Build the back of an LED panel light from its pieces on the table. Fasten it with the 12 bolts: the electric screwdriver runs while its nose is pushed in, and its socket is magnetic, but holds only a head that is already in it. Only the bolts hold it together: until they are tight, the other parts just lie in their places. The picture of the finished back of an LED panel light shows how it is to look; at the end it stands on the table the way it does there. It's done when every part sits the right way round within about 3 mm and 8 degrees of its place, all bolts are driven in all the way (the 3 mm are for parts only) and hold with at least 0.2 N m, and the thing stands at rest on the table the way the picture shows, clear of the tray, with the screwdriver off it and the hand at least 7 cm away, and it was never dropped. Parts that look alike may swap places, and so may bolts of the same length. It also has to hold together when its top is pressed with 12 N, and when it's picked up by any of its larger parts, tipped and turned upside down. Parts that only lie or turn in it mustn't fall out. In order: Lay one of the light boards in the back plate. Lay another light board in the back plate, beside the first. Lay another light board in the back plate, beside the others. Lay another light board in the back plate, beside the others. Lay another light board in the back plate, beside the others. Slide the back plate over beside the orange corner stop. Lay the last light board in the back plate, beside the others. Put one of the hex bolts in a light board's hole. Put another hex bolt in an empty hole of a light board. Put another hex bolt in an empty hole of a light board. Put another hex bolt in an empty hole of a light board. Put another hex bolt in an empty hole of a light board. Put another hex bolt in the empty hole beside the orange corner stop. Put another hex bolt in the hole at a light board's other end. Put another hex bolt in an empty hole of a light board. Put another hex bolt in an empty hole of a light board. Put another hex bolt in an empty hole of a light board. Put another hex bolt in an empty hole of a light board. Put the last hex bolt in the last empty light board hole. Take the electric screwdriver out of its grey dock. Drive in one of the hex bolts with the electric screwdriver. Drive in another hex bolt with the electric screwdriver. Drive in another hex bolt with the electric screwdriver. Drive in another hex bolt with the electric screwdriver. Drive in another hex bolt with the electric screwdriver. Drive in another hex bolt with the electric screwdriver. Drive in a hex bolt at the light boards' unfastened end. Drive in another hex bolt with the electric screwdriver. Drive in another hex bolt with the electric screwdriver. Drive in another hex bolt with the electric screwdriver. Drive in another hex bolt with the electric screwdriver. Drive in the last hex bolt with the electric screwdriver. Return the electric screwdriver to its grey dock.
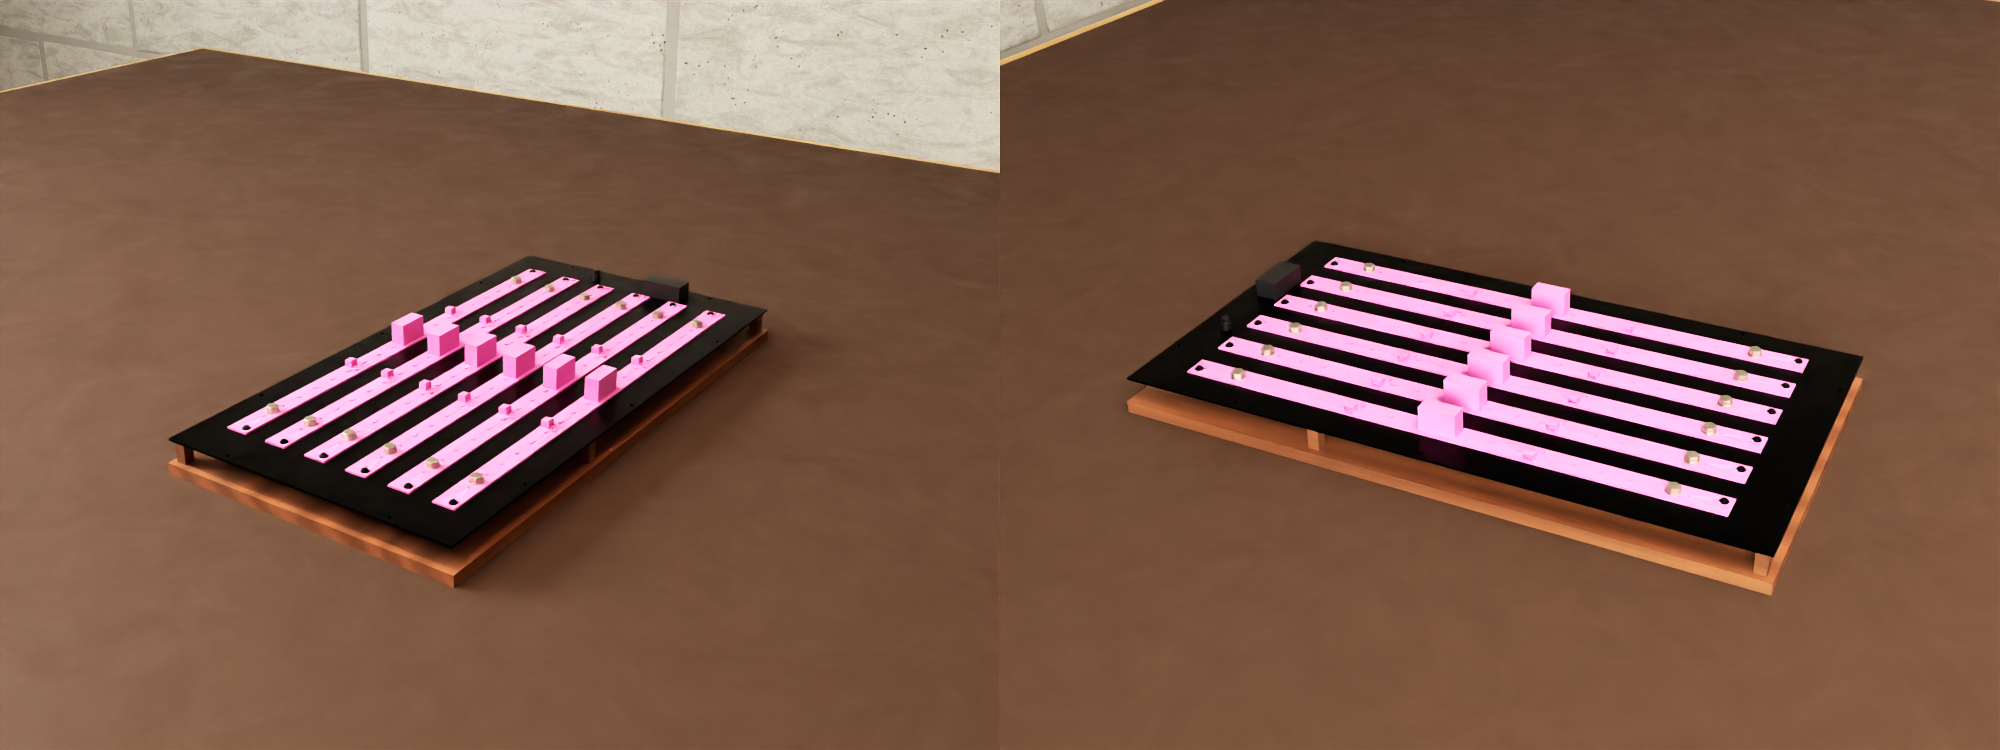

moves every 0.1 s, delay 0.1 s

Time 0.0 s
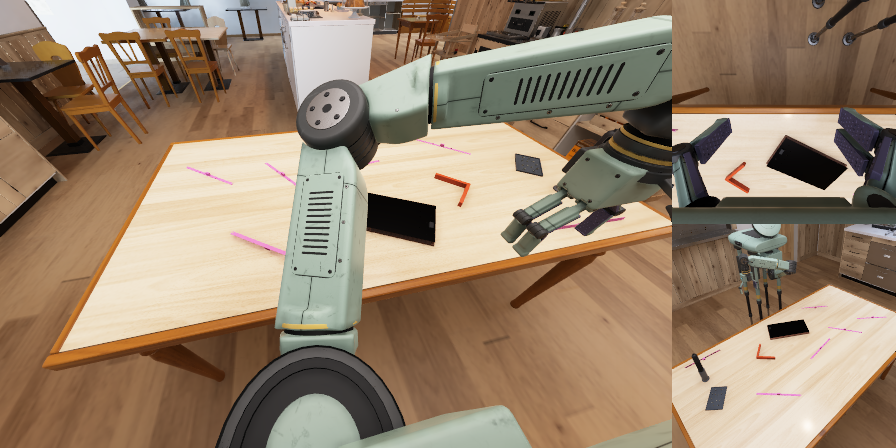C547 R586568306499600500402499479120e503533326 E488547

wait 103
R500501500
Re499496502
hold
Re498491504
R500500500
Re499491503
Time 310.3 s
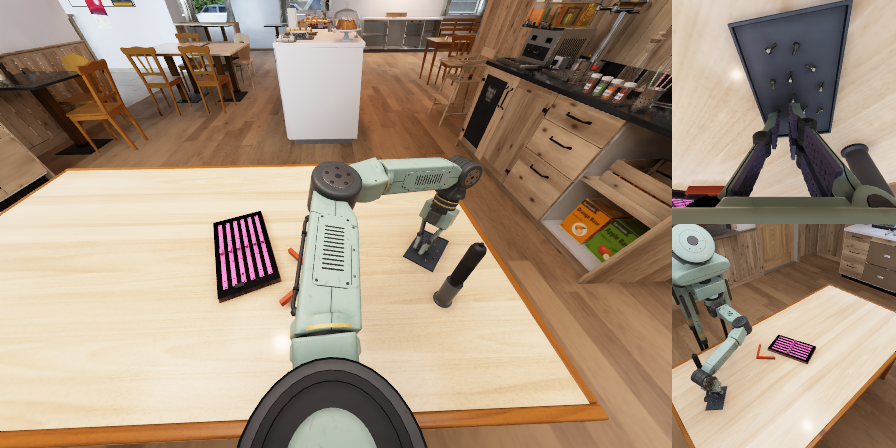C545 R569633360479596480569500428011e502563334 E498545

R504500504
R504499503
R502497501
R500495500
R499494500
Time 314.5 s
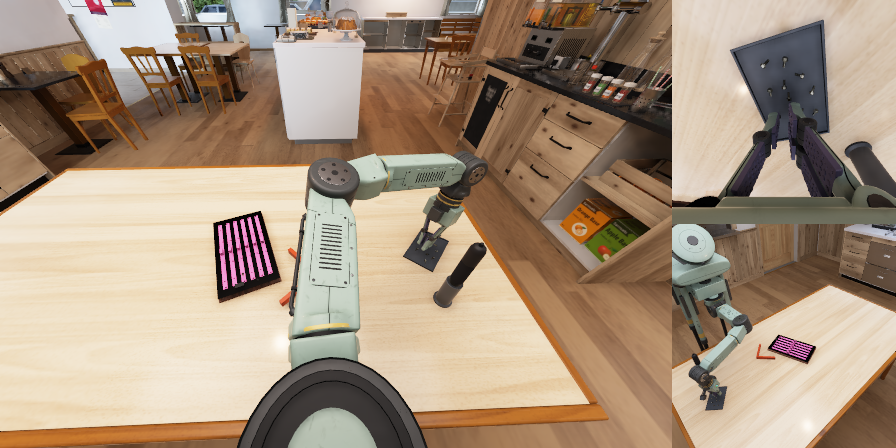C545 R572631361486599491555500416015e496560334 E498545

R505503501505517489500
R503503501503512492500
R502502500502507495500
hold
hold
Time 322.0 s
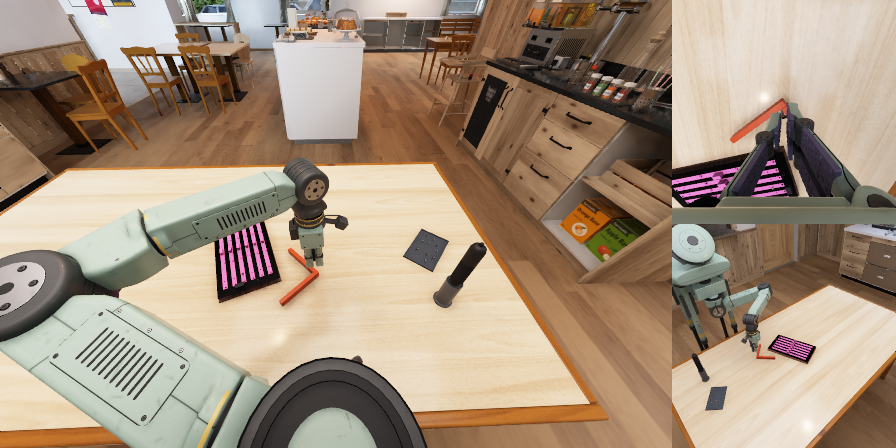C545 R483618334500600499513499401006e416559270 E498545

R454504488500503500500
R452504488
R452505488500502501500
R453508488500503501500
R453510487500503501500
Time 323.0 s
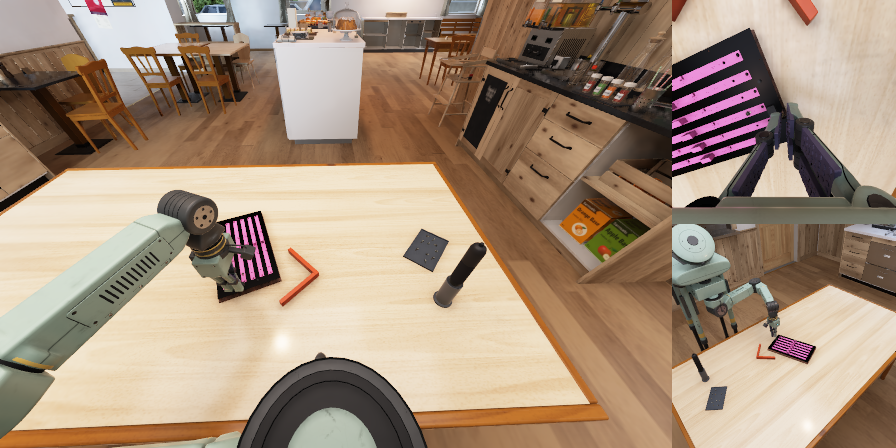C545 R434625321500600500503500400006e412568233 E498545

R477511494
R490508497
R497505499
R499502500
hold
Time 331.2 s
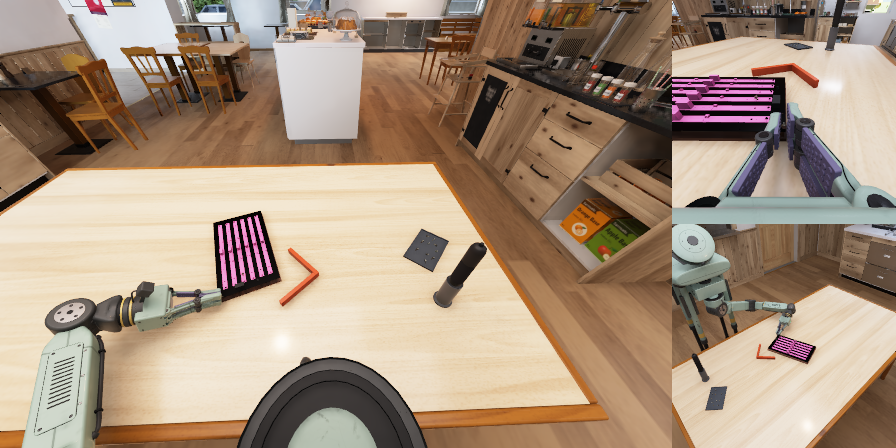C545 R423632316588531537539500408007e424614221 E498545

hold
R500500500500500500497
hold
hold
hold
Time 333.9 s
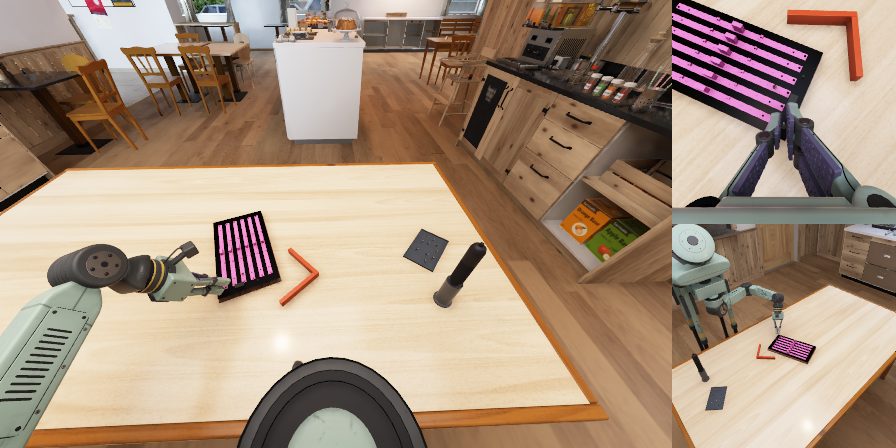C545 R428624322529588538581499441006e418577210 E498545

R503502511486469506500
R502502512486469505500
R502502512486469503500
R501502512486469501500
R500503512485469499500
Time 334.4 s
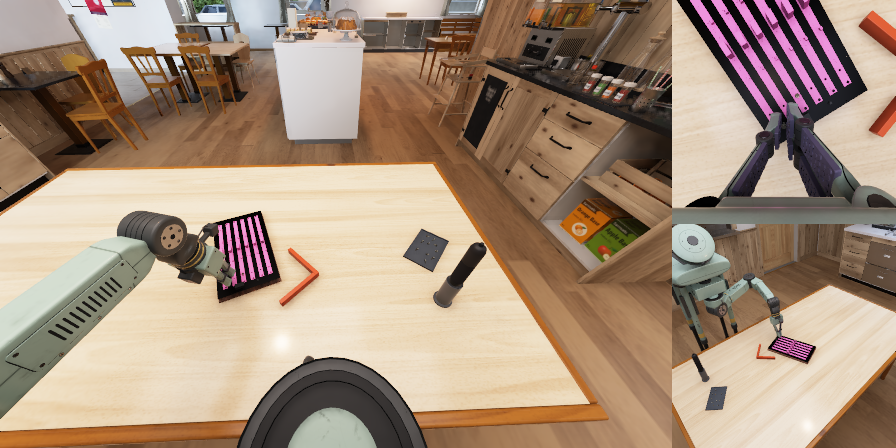C545 R430625328502597522600499495006e414556229 E498545

R500505511487472498500
R500506510488476497500
R500505507492483498500
R500504504496490499500
R500503501498496499500
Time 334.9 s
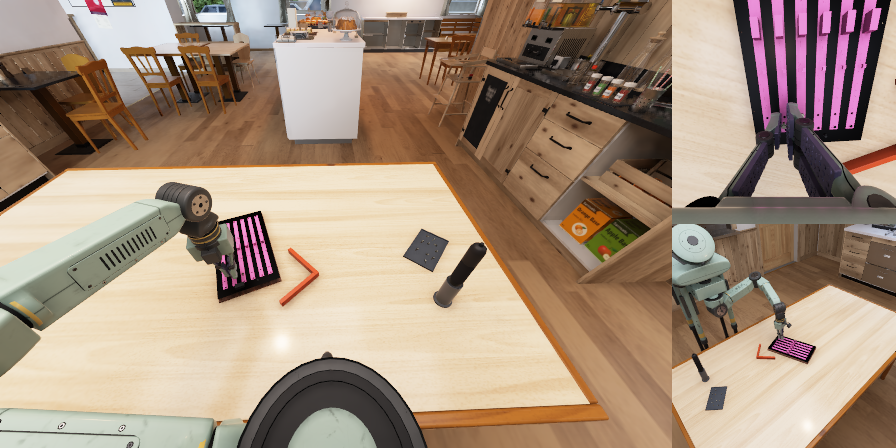C545 R430627333500600502593499537006e414552245 E498545

hold
R500500500500500500500
hold
hold
hold
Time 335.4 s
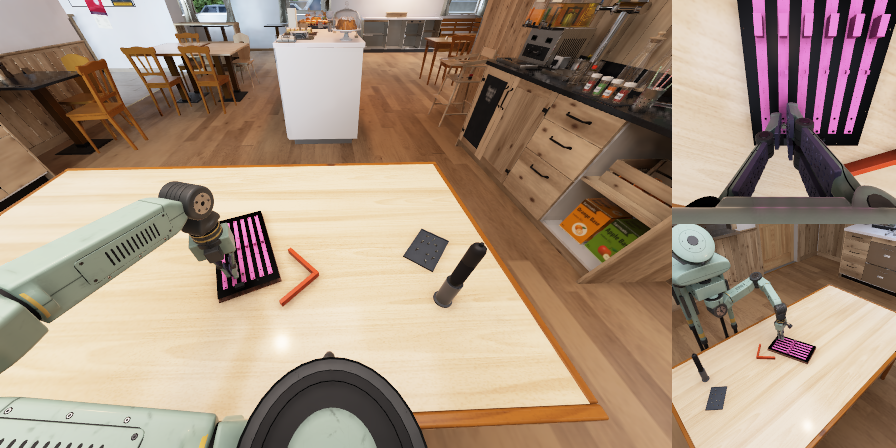C545 R430628333501600501592499539006e414552245 E498545

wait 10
R500502500
R500503501
R500503501
R500503501
R500502501500500501500
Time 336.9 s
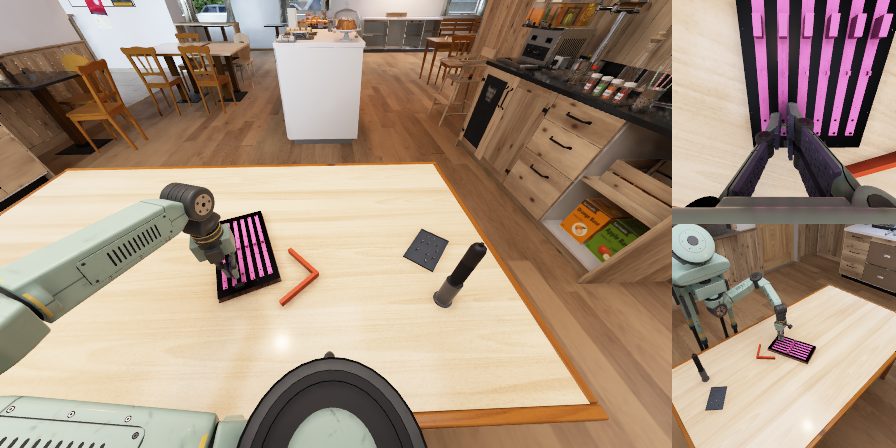C545 R430629334501600501592499539006e414552246 E498545

R499501500
hold
R500501500
hold
hold
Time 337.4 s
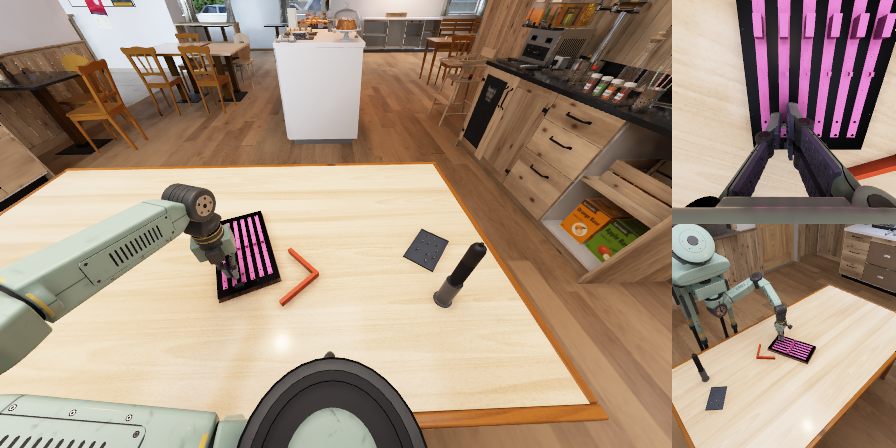C545 R430629334500600501592499539006e414552246 E498545

hold
hold
hold
hold
hold
hold
hold
R500499499500500501500
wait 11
R500501500
R500502500
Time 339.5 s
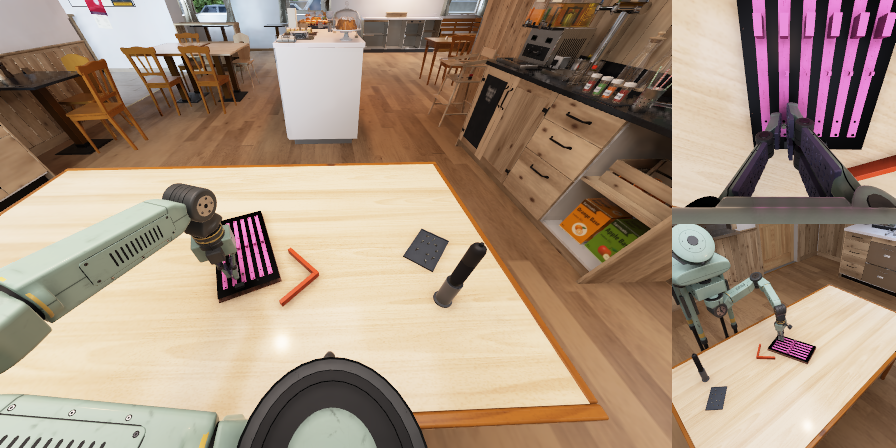C545 R430629334499600501592500539006e414552246 E498545

R500503500
hold
R500502500
hold
R500502500
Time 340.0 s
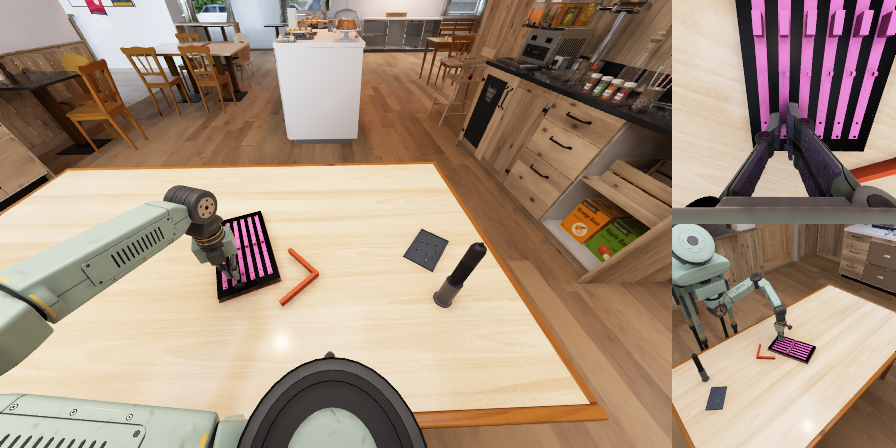C545 R430630334499600501592500539006e414553246 E498545

hold
R500502500
R500502500
R500502500
R500502500
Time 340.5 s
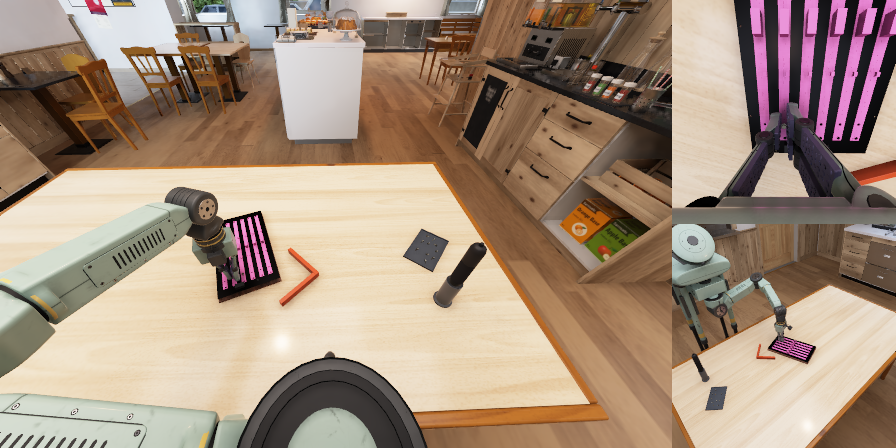C545 R430631334499600501592500539006e414553246 E498545

R500503500
R500500500
hold
hold
hold
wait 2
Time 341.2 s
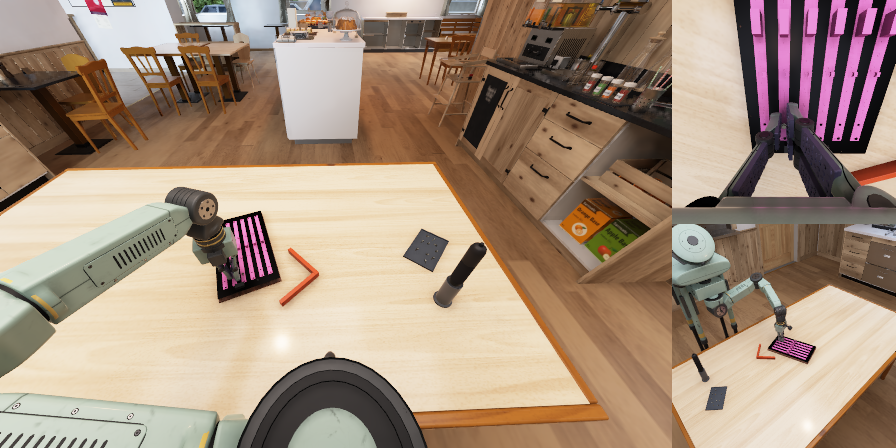C545 R430631334499600501592500539006e414553246 E498545

hold
hold
R500500500500500500503
hold
hold
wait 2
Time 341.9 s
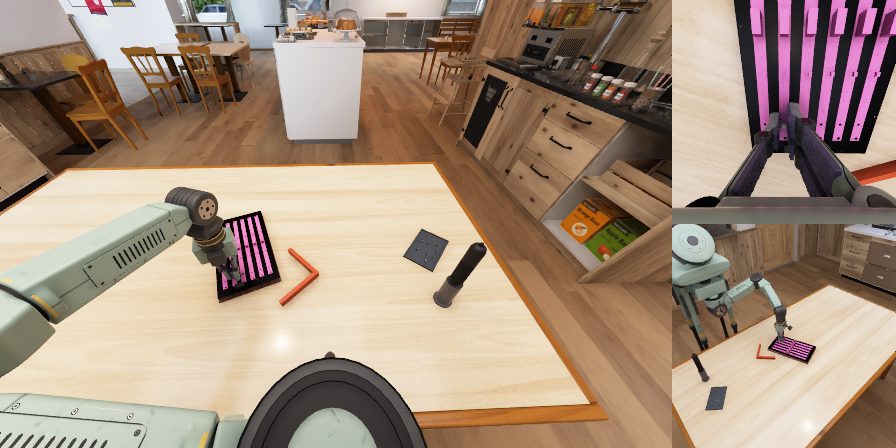C545 R430631334499600501592500539008e414553246 E498545

R500499500
R500499500500500500503
R500499500
hold
hold
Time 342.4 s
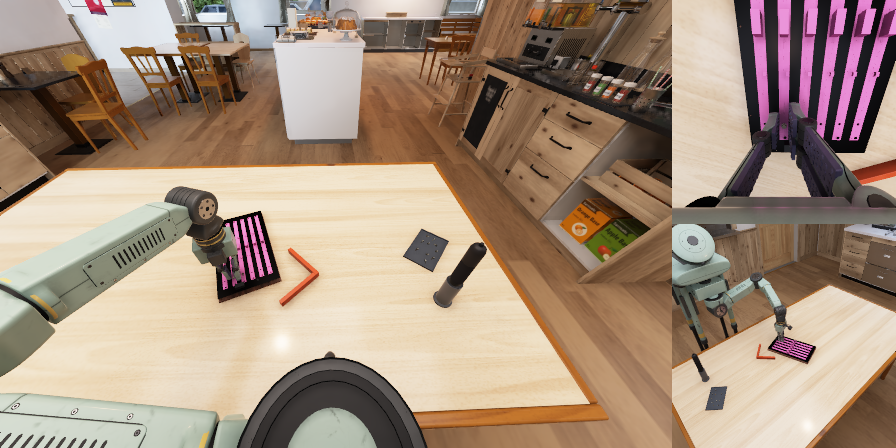C545 R430631334499600501592500539011e414553246 E498545

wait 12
R500499500
R501496500
R507492501500502500507
R516489504500505500500
R527489506500508500500
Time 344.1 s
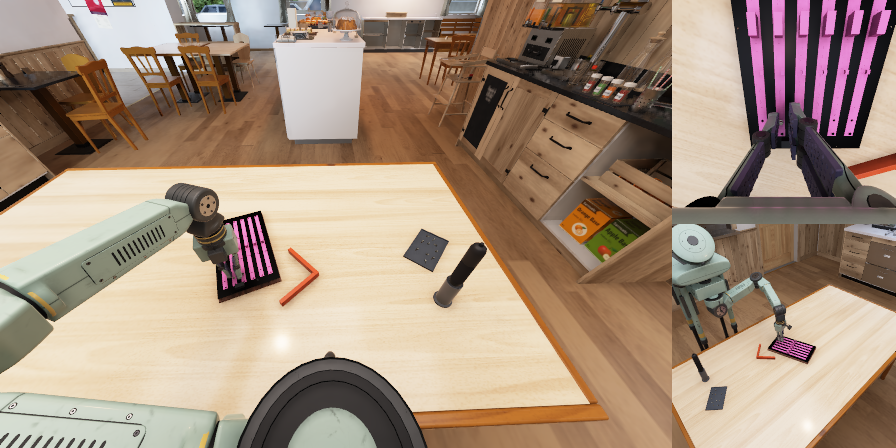C545 R433628334499600501593500536019e414551247 E498545

R538489508500511500500
R544490509500513500500
R546491511499514500500
R548491511499514500500
R549491509500514499500
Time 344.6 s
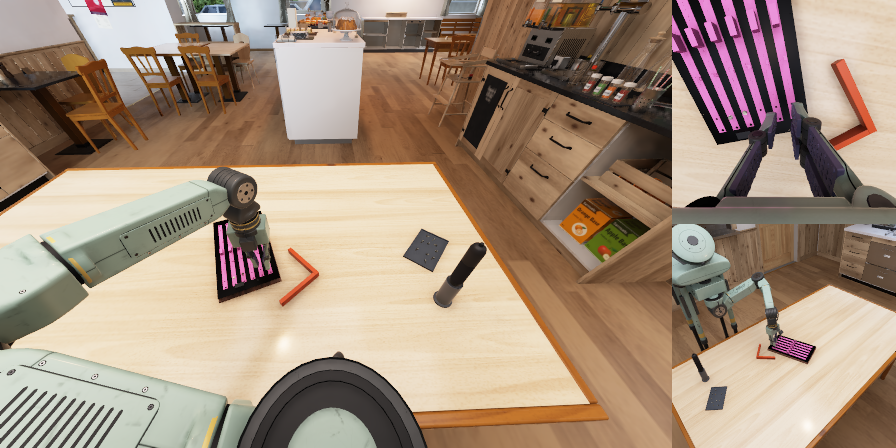C545 R456622340499600501599501513018e417547260 E498545

R548492507500514499500
R547493506500515499500
R546495507500514500500
R547496509500514500500
R548498510500514499500
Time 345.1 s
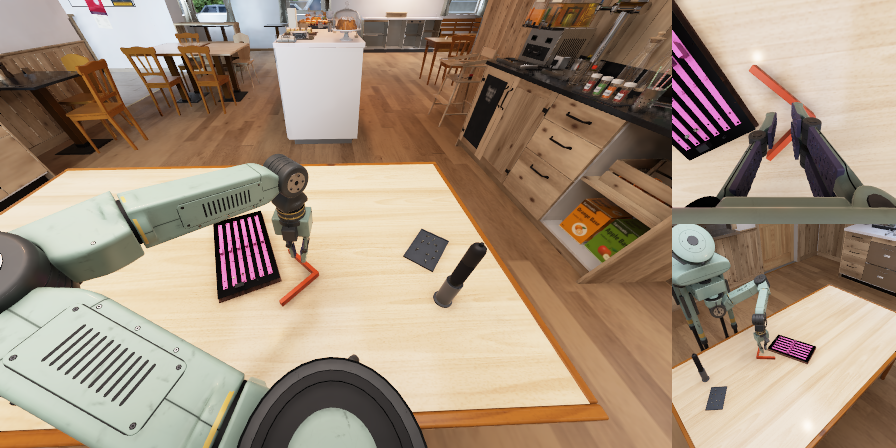C545 R482619344499600501599501486018e422545277 E498545

R548499509500514499500
R548500509500515500500
R547501509500515500500
R546503509500514499500
R547504509500514499500
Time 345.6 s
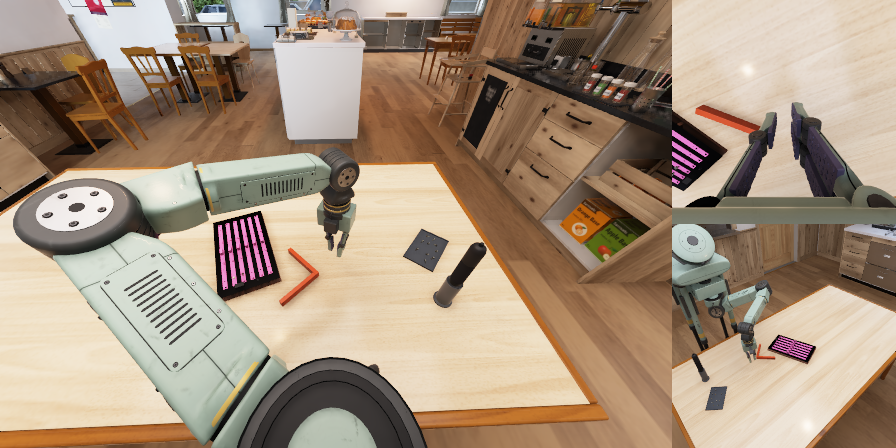C545 R507619348500600500592500460018e434546298 E498545

R547505510500514500500
R546507510500514500500
R547509510501514499500
R548509509501514499500
R548509510500514499500
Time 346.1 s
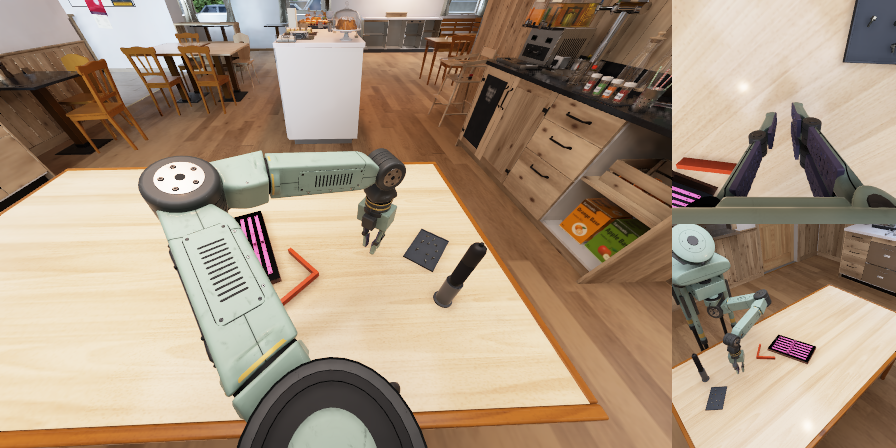C545 R533623354500600500578500437018e452549316 E498545

R545508510500514500500
R546509510501514500500
R547510508501514499500
R546511508500514499500
R544512510500513500500
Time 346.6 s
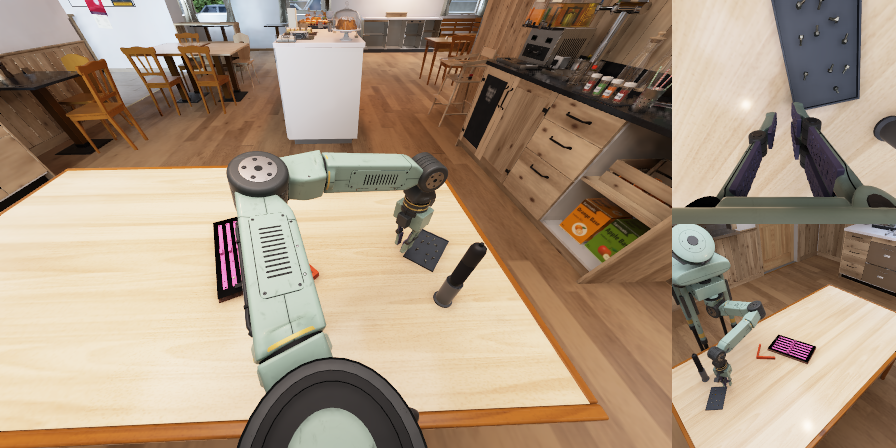C545 R558629359500600499559499419018e475555329 E498545

R534510509501510500500
R524506505501507499500
R513503503501504499500
hold
hold
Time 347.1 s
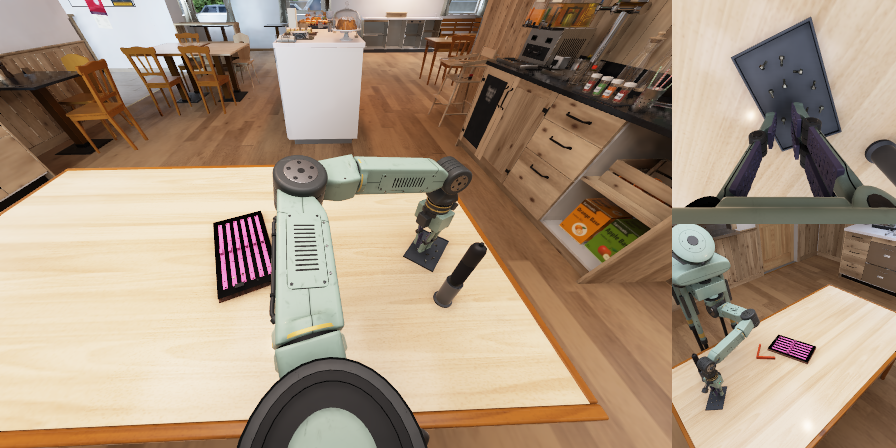C545 R570632361500600500549500413018e486558332 E498545

hold
hold
hold
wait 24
R500501500500498500492
R500503501500494500500
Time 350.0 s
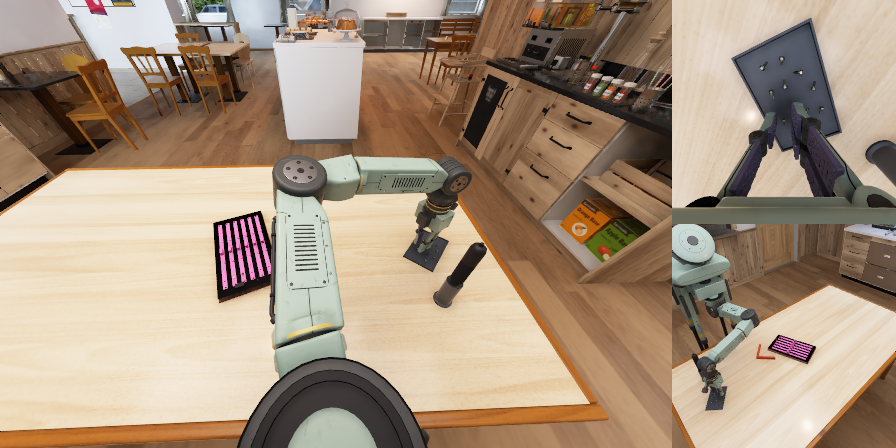C545 R570632361500600500549500413018e485558332 E498545

R500505501500494500500
R500505501500496500500
R500505500
R500505500
R500504500
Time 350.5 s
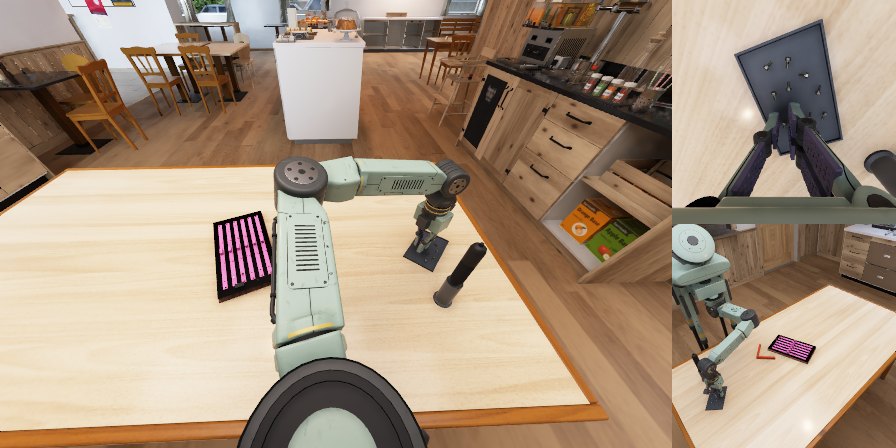C545 R569634362500600500555500417010e485559332 E498545

R500503500
hold
hold
R500500500500500500496
hold
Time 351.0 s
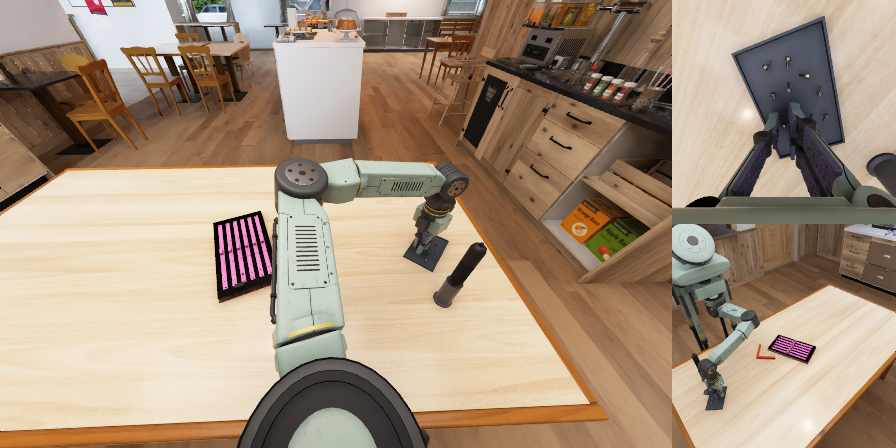C545 R570635362500600500555500417010e486560332 E498545

hold
hold
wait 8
R500499500
R500497500
R498495499500499500500
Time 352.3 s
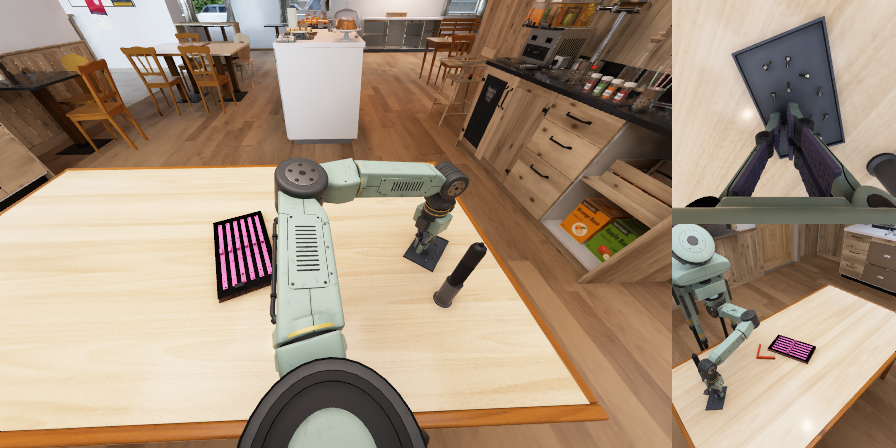C545 R570635362500600500555500417006e486560332 E498545

R491491497500495500500
R481487495500489500500
R468486493500482500500e469490490
R459486490500476500500
R454487487500473500500
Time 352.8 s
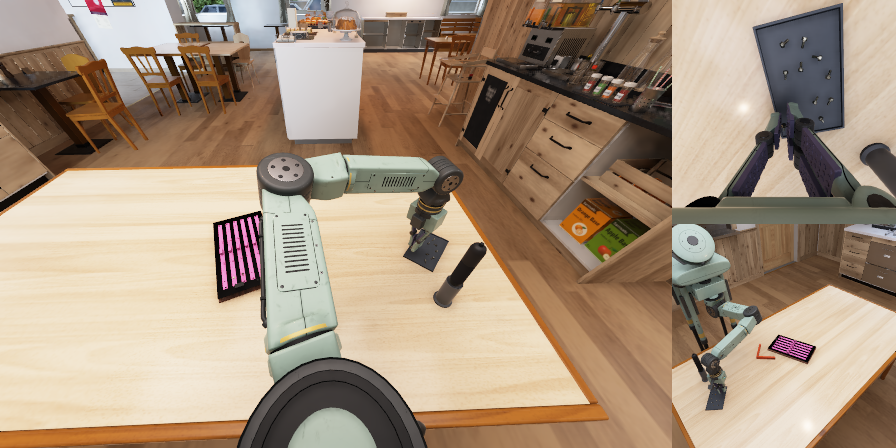C545 R559629359500600501571500430006e473555328 E498545

R452487486499472500500
R452489487499472500500
R452491487499471500500
R453492486499471501500
R452492485499471501500e462494469
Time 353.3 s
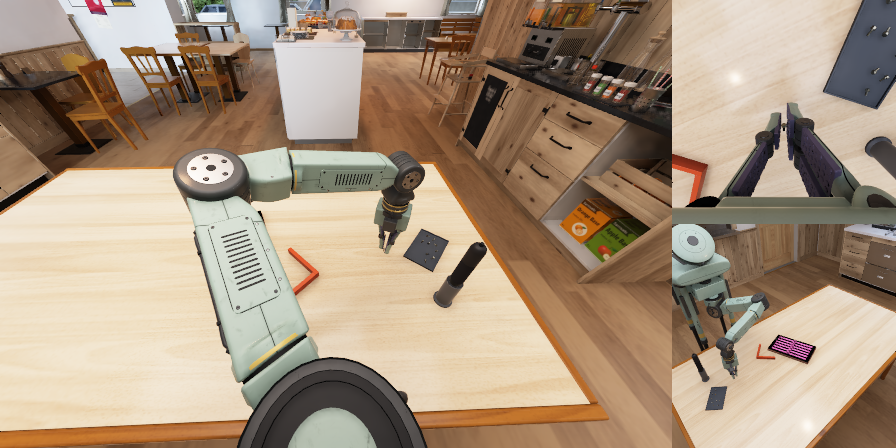C544 R533627356501600501597500475006e450550317 E498545

R451491485499471500500e459506467
R451492485499470500500
R451494485499470500500
R450495485500470501500e470492457
R450496485500471501500e471501457
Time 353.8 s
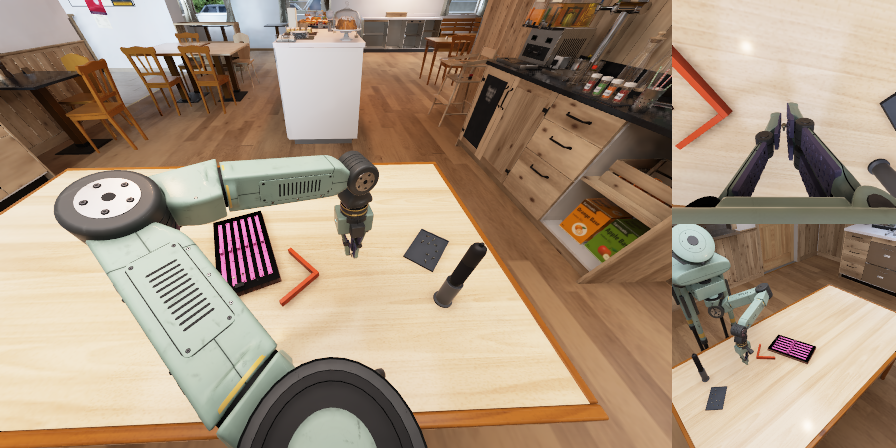C545 R507619344500600501595499530006e431545292 E498545

R450498484499471500500e471512457
R452499485499470500500
R454501485499471501500e483502456
R452502484499471501500
R450504484500471500500
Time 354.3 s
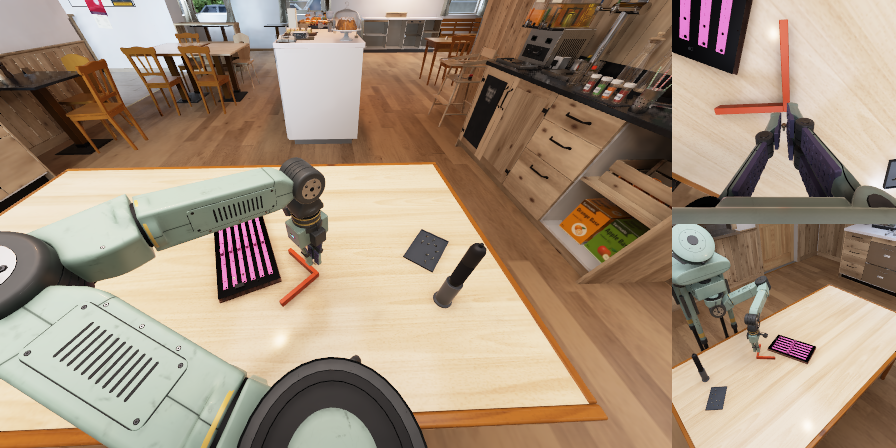C545 R481619335500600501565500576006e419549267 E498545

R453505484500471500500
R454506484499471501500
R454504484499471501500
R453505484500470500500
R453507485500471500500
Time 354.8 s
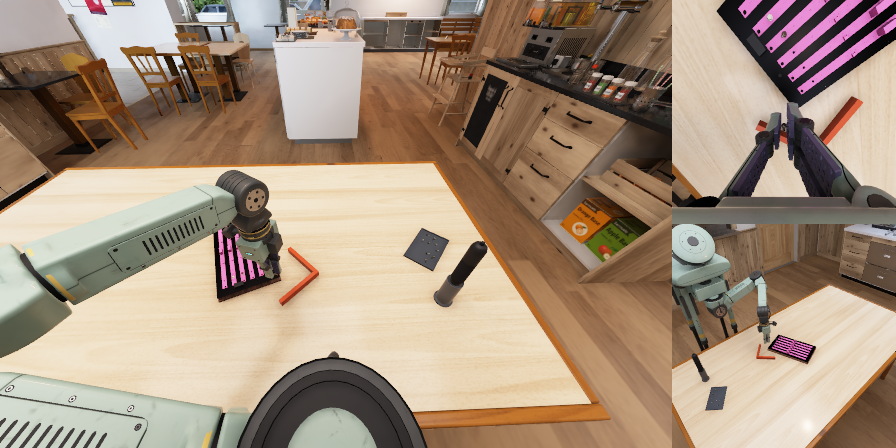C544 R455624330500600500516500599006e415550248 E498545

R452509485500471501500e499503469
R453508484500471501500
R457508484500473500500
R463510486499478500500
R472511489499484501500
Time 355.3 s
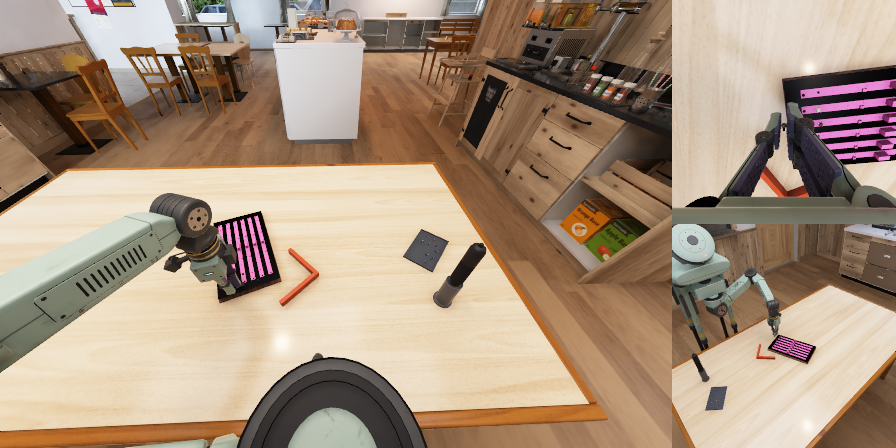C545 R431626318500600500464500593006e416549230 E498545

R484511495500491501500
R494508499500496501500
hold
R500500501500500500500
R500500500
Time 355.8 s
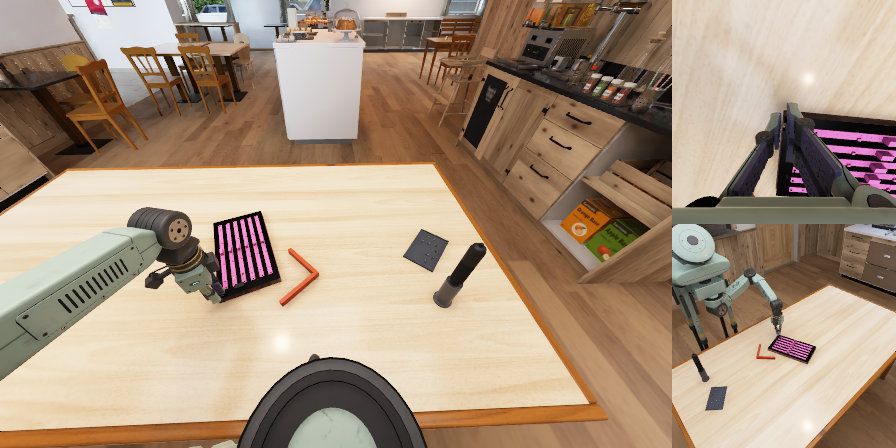C545 R425630317499600500452500588006e416550229 E498545

hold
hold
hold
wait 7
R500502499
R500503500
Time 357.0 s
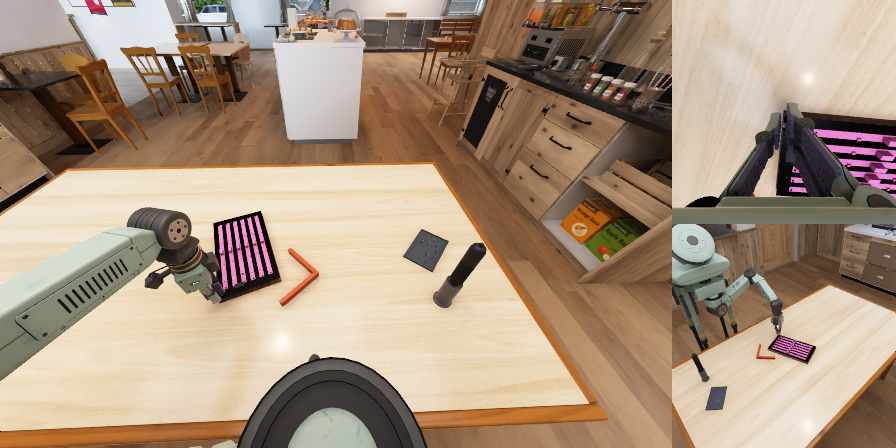C545 R425630316499600500453500588006e416550228 E498545

R499503501
R499502502
R499502501
R499502501
R499502501
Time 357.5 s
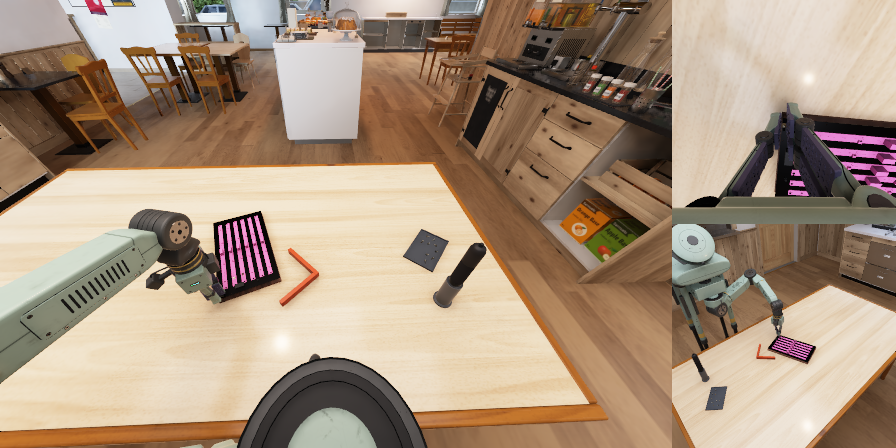C545 R424631317500600500453500588006e416551229 E498545

hold
R500501501
hold
R500500500
hold
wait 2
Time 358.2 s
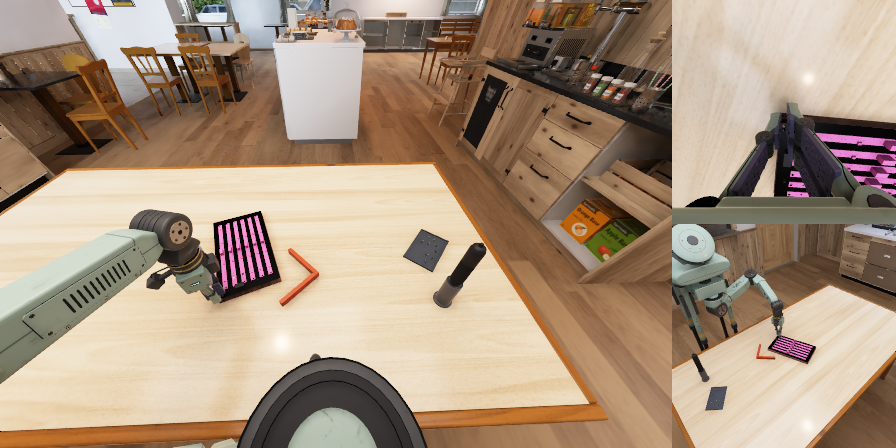C545 R424632317500600500453500588006e416551229 E498545

hold
hold
hold
hold
hold
hold
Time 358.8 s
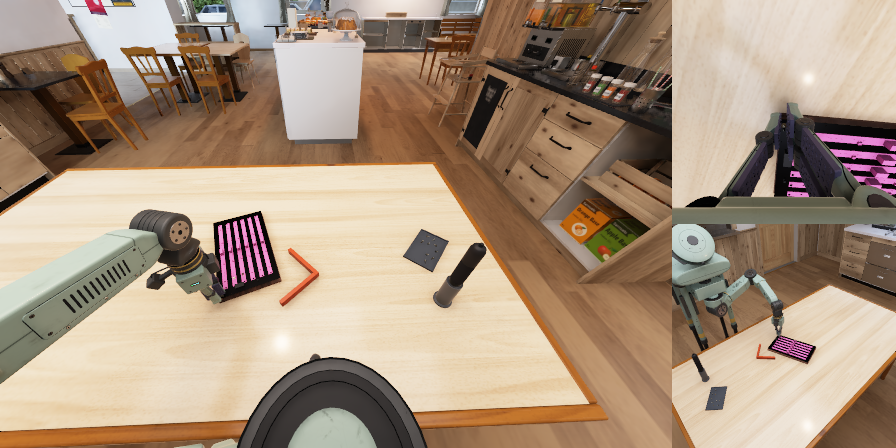C545 R424632317500600500453500588006e416551229 E498545

R500500500500500500503
hold
hold
hold
hold
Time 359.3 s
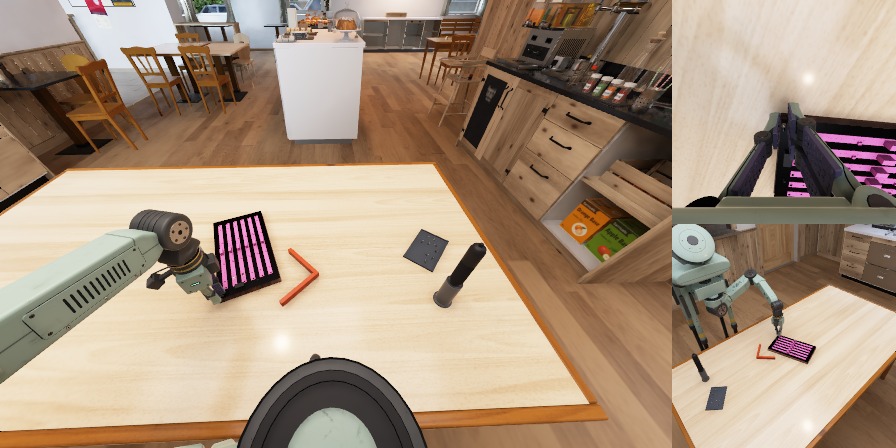C545 R424632317500600500453500588009e416551229 E498545

R500498500
R500495500500503500506
R500493500500511500500
R500494501500521500500
R500497502500533500500
R500499502500542500500
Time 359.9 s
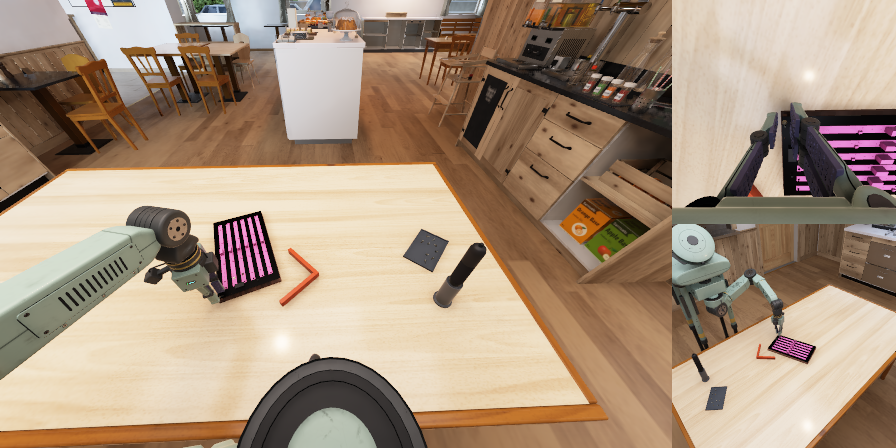C545 R424629317499600500474500597015e416551229 E498545

R500499502500547500500
R501499502500549500500
R501500503500549500500
R502500503500550500500
R502500502500549500500
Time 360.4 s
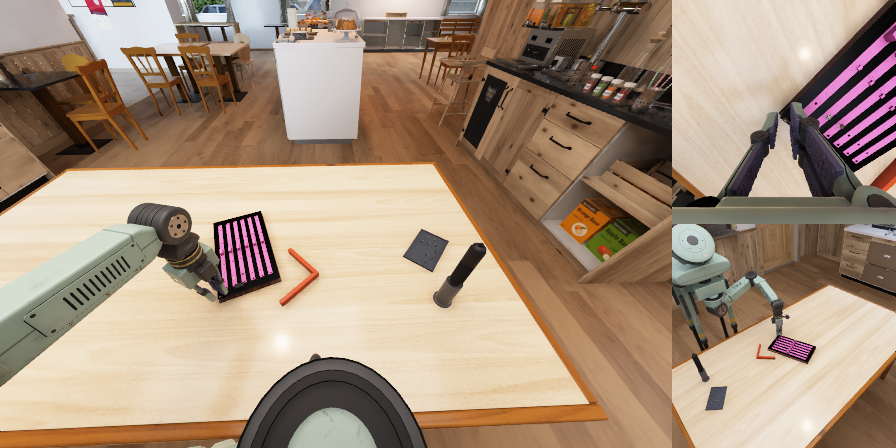C545 R424629319500600500558500581015e414556230 E498545

R503500501500549500500e498511500
R503500501500549500500
R502500501500549500500
R502499501500549500500
R502500500500549500500
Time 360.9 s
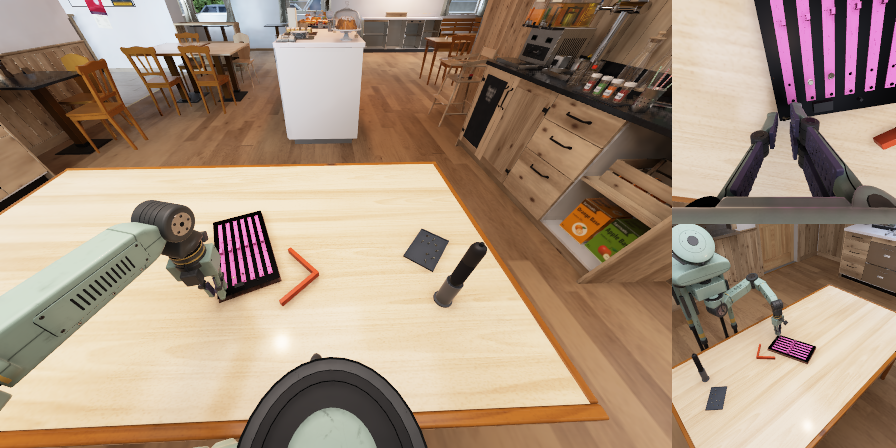C544 R425632323500600500600500504015e413564234 E498545

R502500499500549500500
R503500498500550500500
R502500498501547499500
R501500498502543497500
R500501498505534493500
